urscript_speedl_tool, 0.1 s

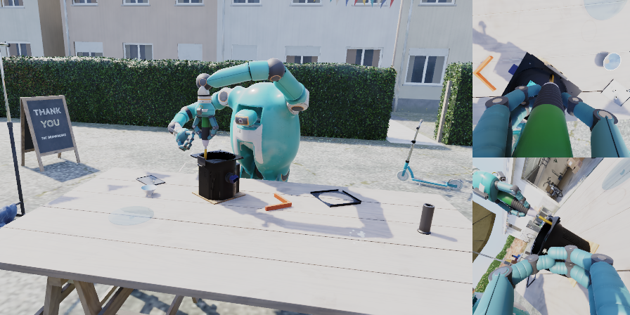R -224 375 1636, 50 19 -85, -56 81 -15, 0, tips 0 -4 128, 12 4 130, -12 4 130. L -130 291 1440, 2 100 -2, -96 2 29, 26, tips 0 21 144, 12 -23 146, -12 -22 146. Base. Camera 587, 1 26 97, 100 -3 0

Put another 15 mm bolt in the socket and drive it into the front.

speedl(in_tool([0.000, 0.000, 0.000, 0.00, 0.00, 0.00]), a=5) # right
rq_move(255) # right
set_thumb([0.000, 0.000, 0.000]) # right
set_index([0.000, 0.000, 0.000]) # right
set_middle([0.000, 0.000, 0.000]) # right
speedl(in_tool([0.000, 0.001, -0.025, 0.00, 0.00, 0.00]), a=5) # left
rq_move(232) # left
set_thumb([0.000, 0.000, 0.000]) # left
set_index([0.000, 0.000, 0.000]) # left
set_middle([0.000, 0.000, 0.000]) # left
set_base([0.000, 0.000, 0.00])
